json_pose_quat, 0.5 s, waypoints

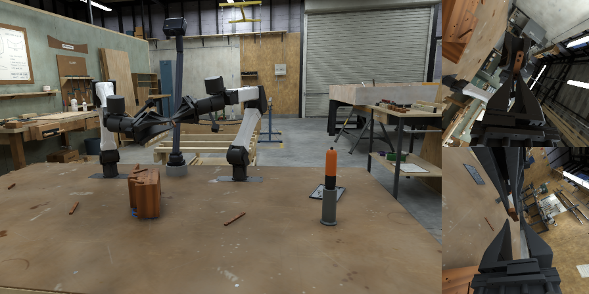R 350 103 284, 12 99 -11, 40 5 92, 26. L 328 114 293, 50 -85 -16, 40 6 92, 10. Camera 1331 450 419, -96 -17 -21, -17 99 -3
{"right": {"position": [0.350, 0.103, 0.284], "rotation": [0.093, -0.192, -0.720, -0.661], "gripper": 0.026}, "left": {"position": [0.328, 0.114, 0.293], "rotation": [0.645, 0.684, 0.336, 0.048], "gripper": 0.010}}

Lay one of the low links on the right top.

{"right": {"rotation": [0.094, -0.192, -0.720, -0.660], "gripper": 0.000}, "left": {"gripper": 0.000}}
